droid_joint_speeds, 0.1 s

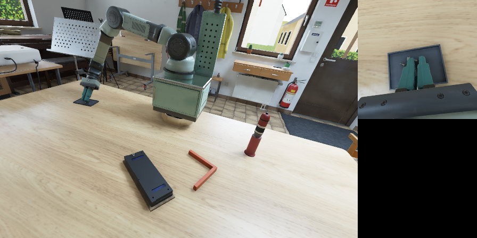R joints 91 72 1 80 53 51 37, 137 -550 21, 64 11 -76, 17 -99 0, 9. Camera 804 250 458, -84 -25 -49, -35 93 12

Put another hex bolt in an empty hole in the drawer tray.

[0.00, -0.03, 0.00, 0.02, 0.00, 0.01, 0.01, 0.81]
